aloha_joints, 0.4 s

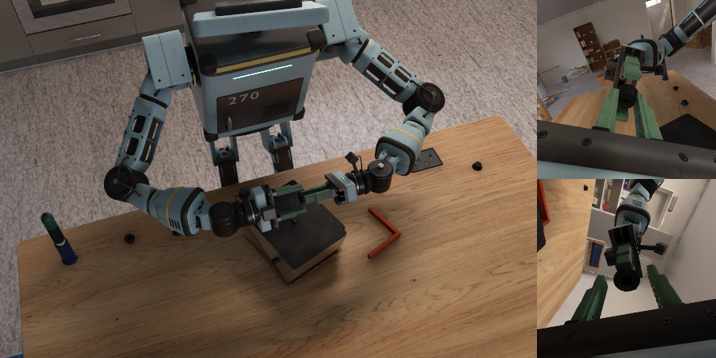R joints 65 38 -58 100 140 -40 -19, 468 -7 1060, 1 100 0, -50 0 87, 56. L joints 74 42 -71 100 -25 36 -119, 468 13 1060, 0 -100 -1, -87 0 -50, 22. Torso joints 472. Base. Camera 1318 -335 2300, -59 17 -79, 31 95 -2
[1.296, 0.734, -1.235, 1.752, -0.443, 0.626, -2.080, 0.20, 1.138, 0.660, -1.018, 1.747, 2.441, -0.693, -0.327, 0.51, 0.472, 0.000, 0.000, 0.000]

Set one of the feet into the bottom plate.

[1.296, 0.734, -1.234, 1.751, -0.443, 0.626, -2.081, 0.00, 1.139, 0.658, -1.019, 1.746, 2.440, -0.691, -0.326, 0.14, 0.472, 0.000, 0.000, 0.000]
